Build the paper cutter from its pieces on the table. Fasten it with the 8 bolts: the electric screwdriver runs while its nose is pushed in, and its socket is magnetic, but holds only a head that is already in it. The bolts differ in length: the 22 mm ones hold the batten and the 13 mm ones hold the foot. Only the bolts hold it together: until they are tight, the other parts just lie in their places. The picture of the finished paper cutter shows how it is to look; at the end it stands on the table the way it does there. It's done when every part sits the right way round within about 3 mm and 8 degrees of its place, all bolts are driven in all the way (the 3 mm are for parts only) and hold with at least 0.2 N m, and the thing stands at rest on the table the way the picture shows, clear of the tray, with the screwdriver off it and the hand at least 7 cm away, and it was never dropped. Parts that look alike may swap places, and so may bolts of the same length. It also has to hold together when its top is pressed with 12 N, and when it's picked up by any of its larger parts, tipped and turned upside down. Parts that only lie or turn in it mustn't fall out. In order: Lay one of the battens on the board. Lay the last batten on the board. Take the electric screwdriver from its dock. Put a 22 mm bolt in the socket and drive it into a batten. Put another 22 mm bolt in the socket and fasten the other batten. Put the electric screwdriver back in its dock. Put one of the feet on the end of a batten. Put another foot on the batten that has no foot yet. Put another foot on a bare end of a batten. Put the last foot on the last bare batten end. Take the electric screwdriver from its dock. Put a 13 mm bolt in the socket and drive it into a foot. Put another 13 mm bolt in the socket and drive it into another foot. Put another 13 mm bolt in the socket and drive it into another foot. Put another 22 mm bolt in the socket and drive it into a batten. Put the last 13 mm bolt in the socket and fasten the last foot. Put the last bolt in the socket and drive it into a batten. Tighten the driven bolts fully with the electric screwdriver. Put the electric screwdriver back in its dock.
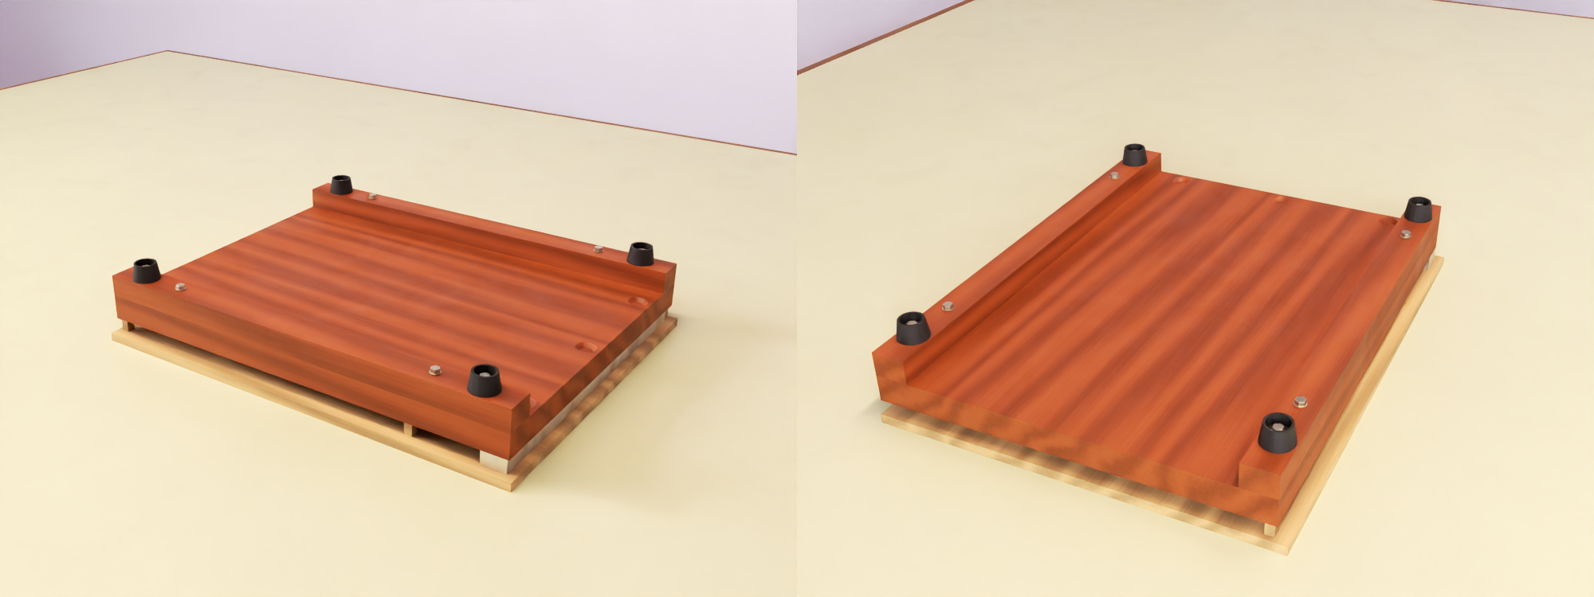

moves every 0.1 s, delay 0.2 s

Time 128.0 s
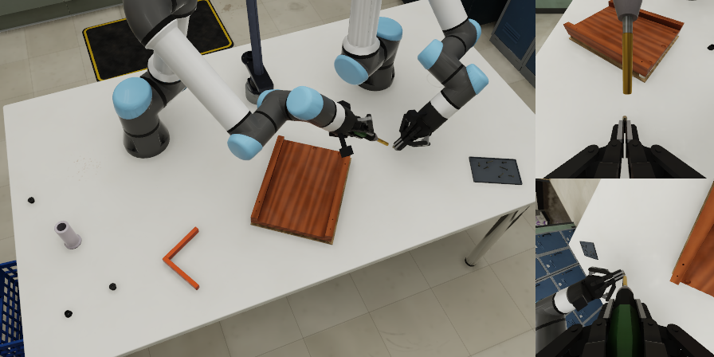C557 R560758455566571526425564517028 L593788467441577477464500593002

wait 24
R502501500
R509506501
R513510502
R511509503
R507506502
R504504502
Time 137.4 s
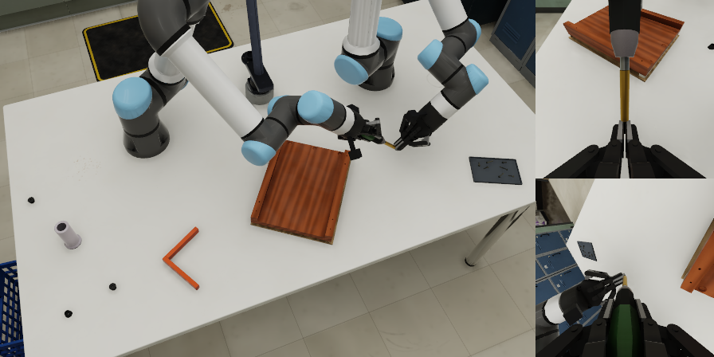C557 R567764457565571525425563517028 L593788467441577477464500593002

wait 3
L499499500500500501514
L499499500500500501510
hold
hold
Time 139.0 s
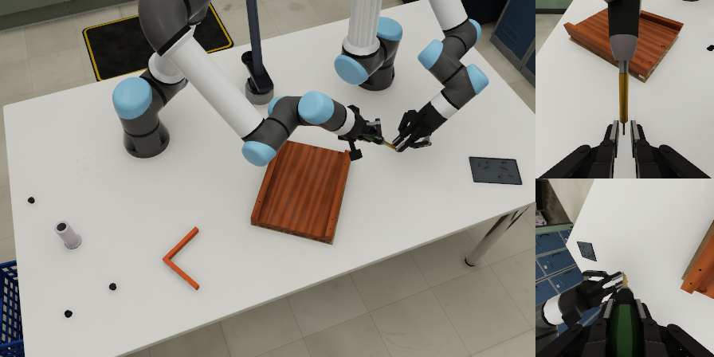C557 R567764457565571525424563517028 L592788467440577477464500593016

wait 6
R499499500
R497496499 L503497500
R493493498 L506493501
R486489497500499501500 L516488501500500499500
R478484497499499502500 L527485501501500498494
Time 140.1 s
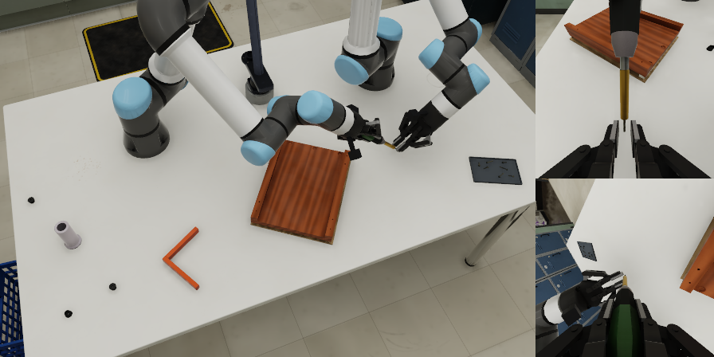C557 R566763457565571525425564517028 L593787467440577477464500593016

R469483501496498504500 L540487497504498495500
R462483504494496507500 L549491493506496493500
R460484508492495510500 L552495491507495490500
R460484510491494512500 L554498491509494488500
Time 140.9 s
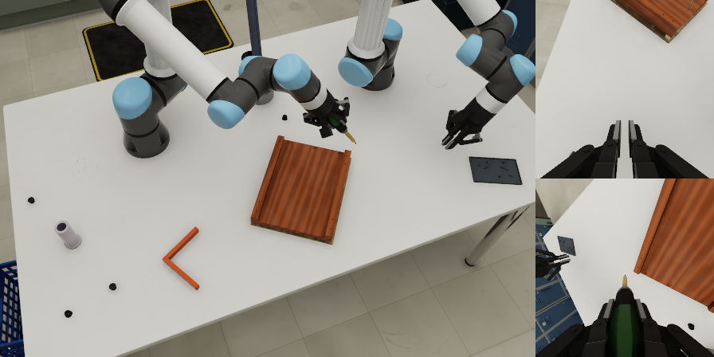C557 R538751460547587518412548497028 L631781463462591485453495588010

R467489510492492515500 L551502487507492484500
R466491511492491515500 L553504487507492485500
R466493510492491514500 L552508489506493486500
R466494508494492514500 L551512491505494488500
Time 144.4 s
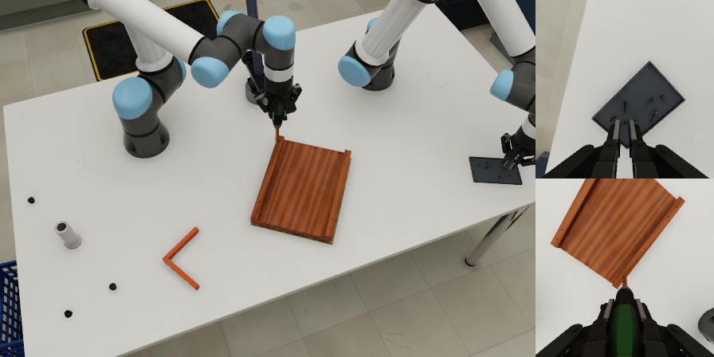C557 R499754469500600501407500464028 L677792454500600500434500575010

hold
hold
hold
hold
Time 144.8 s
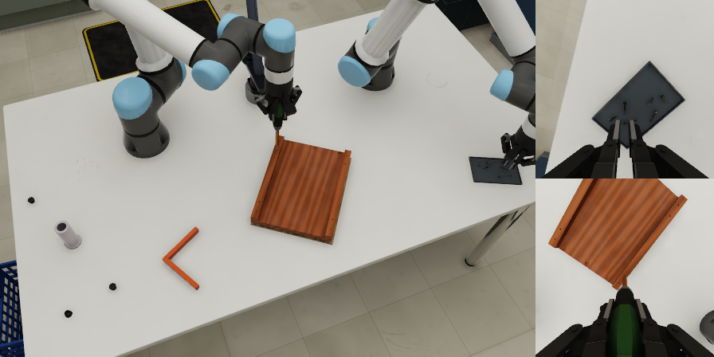C557 R499755470500600501407500464028 L677792454500600500434500575010

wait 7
R500501500
R500502500
R500502500
R500502500
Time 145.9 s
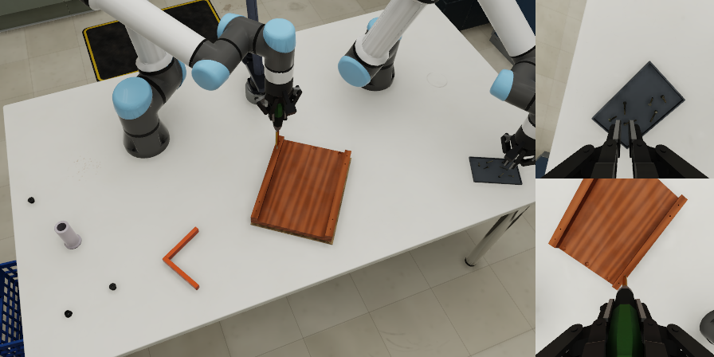C557 R499756470500600501407500464028 L677792454500600500434500575010

R500502500
R500502500
R500502500
R500502500
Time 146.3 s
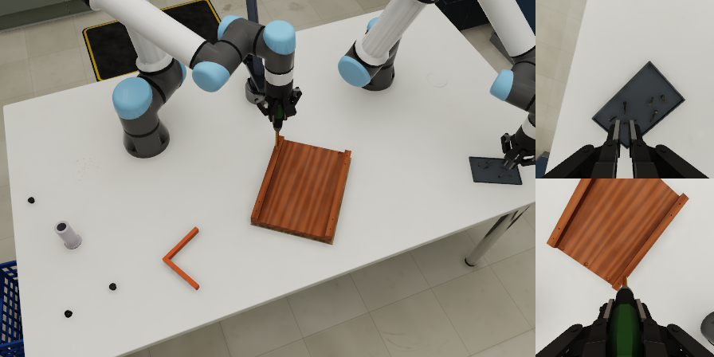C557 R499757470500600501407500464028 L677792454500600500434500576010

hold
hold
hold
hold
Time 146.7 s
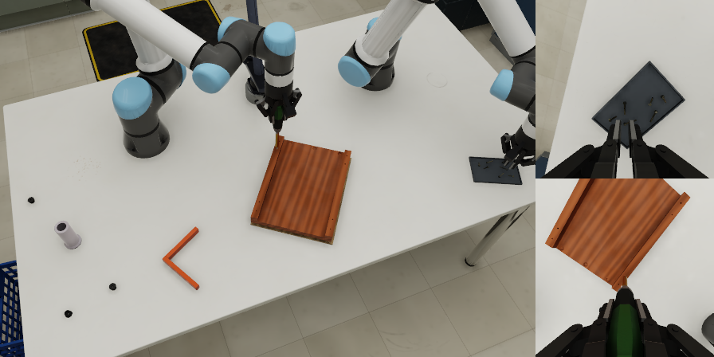C557 R499758470500600501407500464028 L677792454500600500434500576010

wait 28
R500501500
R500503500
R500505500
R500506500
R500506500
R500506500
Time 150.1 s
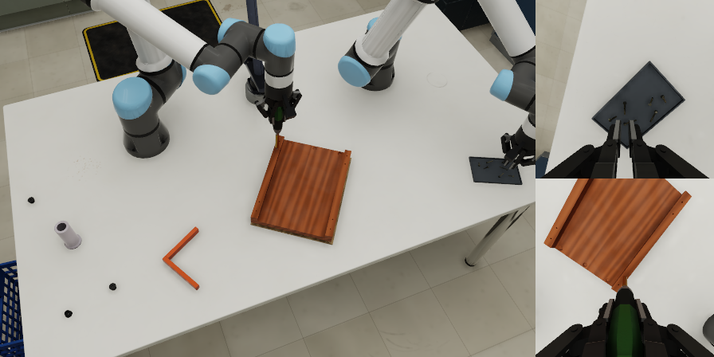C557 R499759470500600501407500464028 L677792454500600500434500575010

hold
R500504500
hold
R500505500
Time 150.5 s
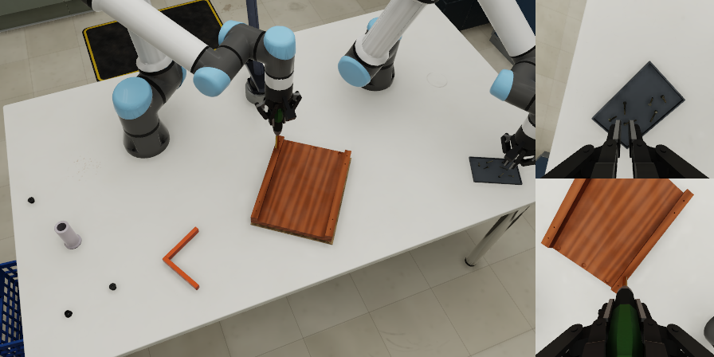C557 R499761469500600501407500464028 L677792454500600500434500576010

hold
hold
hold
hold
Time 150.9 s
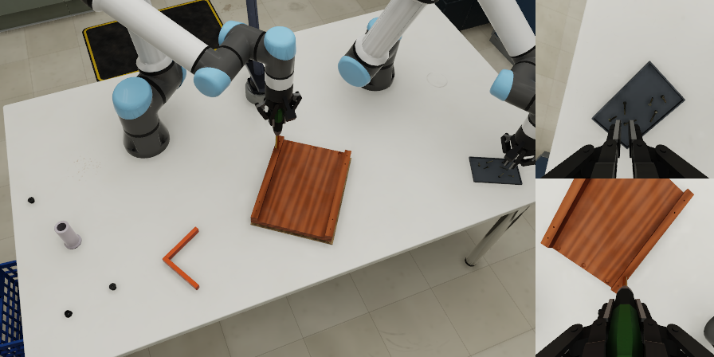C557 R499761469500600501407500464028 L677792454500600500434500575010

hold
R500505500
hold
hold
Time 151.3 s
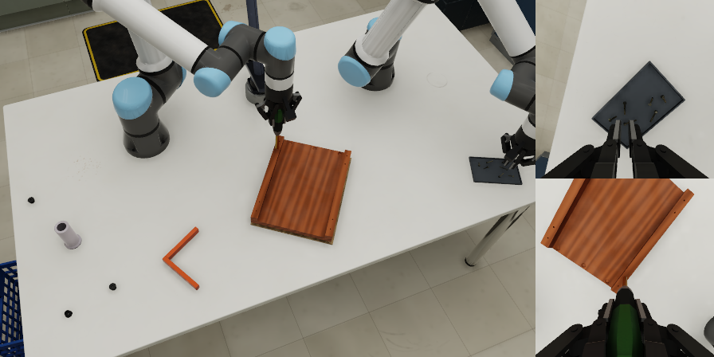C557 R499761469500600501407500464028 L677792454500600500434500576010

R499505500
hold
hold
R500505500 L499506499
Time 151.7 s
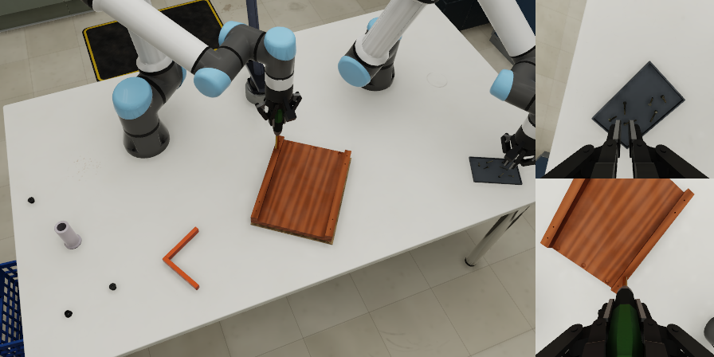C557 R499761469500600501407500464028 L677792454500600500434500576010

R500506500 L498516498
L498521498
L499518499
L499514500
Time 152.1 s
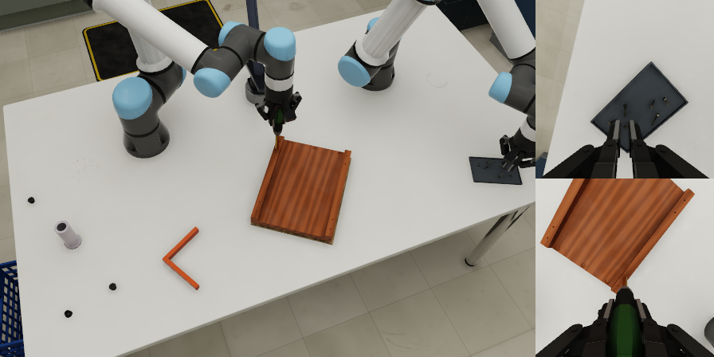C557 R499761469500600501407500464028 L676795453500600500434500576010

L500510500
L500507500
L500504500
hold
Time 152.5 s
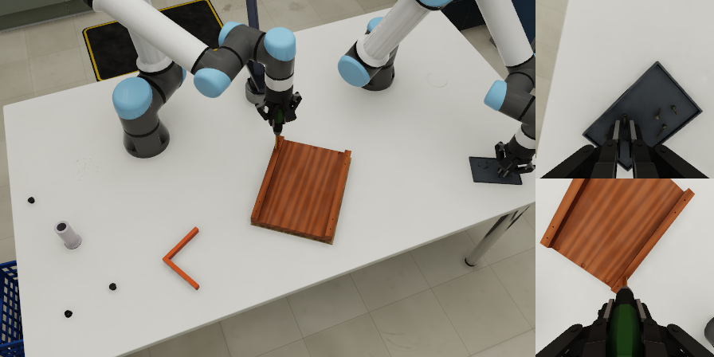C557 R499761469500600501407500464028 L676802453500600500434500576010

L500501500
L500501500500500500490
hold
hold
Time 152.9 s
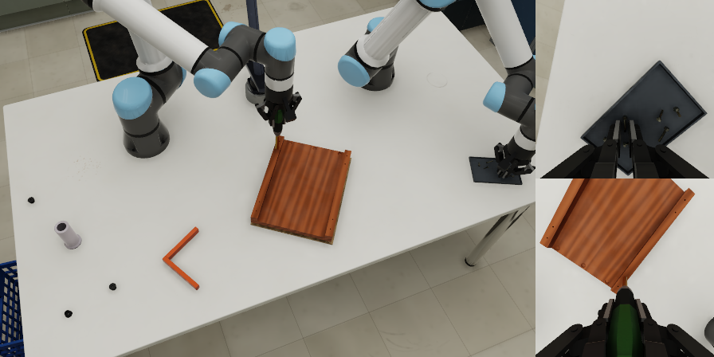C557 R499762469500600501407500464028 L676803453500600500434500576010

R500506500
hold
hold
hold
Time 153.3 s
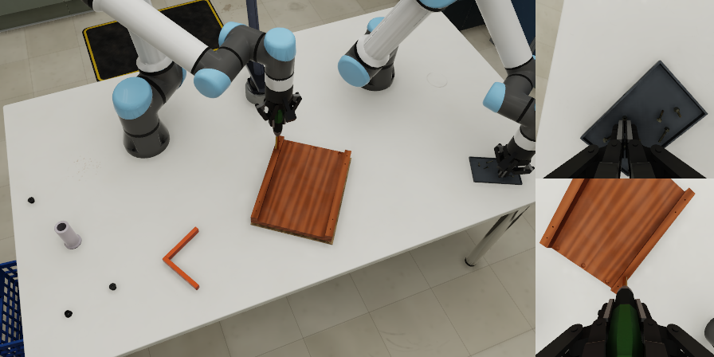C557 R499762469500600501407500464028 L676803453500600500434500576002

hold
hold
hold
hold
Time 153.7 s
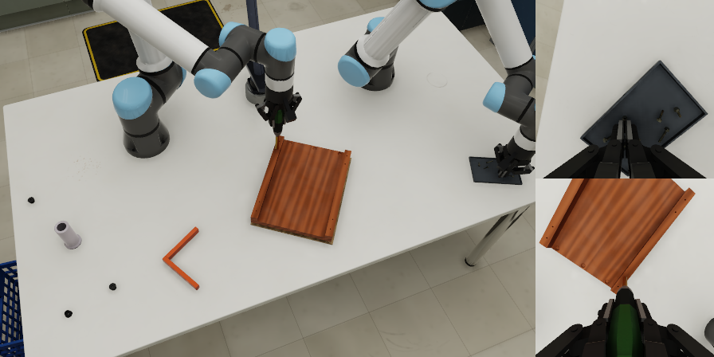C557 R499762469500600501407500464028 L676803453500600500434500576002

hold
hold
hold
R499505500
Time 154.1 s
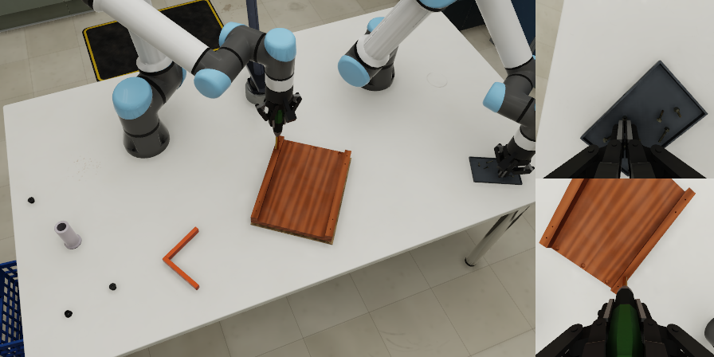C557 R499762469500600501407500464028 L676803453500600500434500576002

hold
hold
R500506500
hold
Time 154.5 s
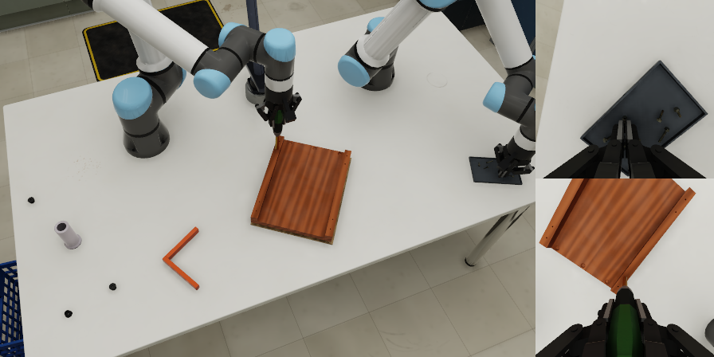C557 R499762469500600501407500464028 L676803453500600500434500576002

hold
hold
R499505501
hold
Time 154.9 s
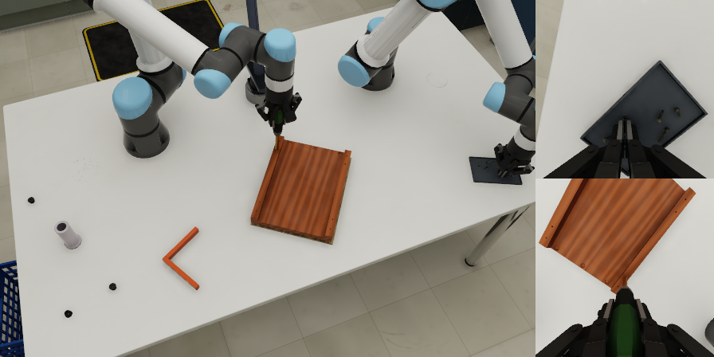C557 R499762469500600501407500464028 L676803453500600500434500576002

hold
R500505500
hold
R500506500
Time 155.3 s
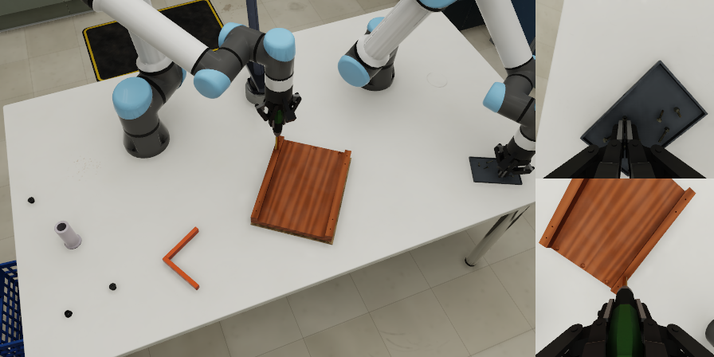C557 R499762470500600501407500464028 L676803453500600500434500576002

hold
hold
hold
hold
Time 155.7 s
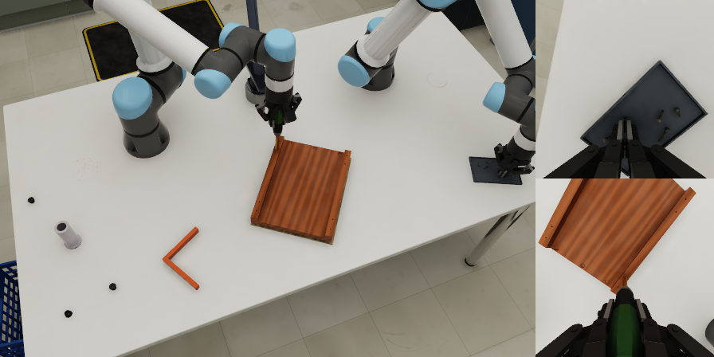C557 R499762469500600501407500464028 L676803453500600500434500576002

hold
hold
hold
hold
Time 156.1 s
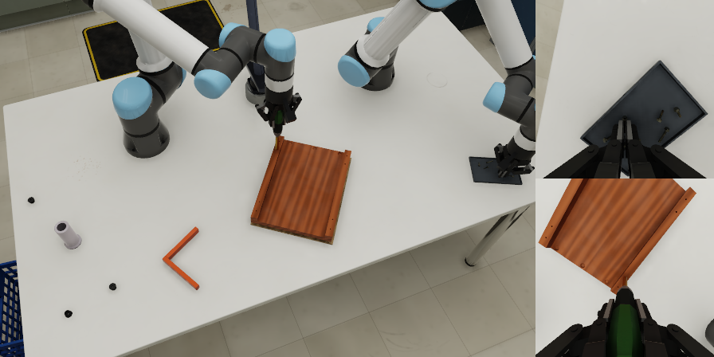C557 R499763469500600501407500463028 L676803453500600500434500576002

hold
hold
hold
hold
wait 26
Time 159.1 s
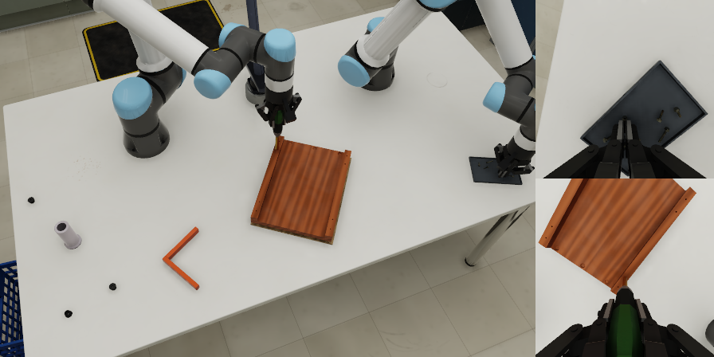C557 R499763469500600501407500464028 L676803453500600500434500576002

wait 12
R499503500 L500498500
R499500500 L500493499
R500495500 L497483499500501501500
R500488499 L492473501499501502500
R506478498500501499500 L479470505498502505500
R515468496501503496500 L463474509497504508500
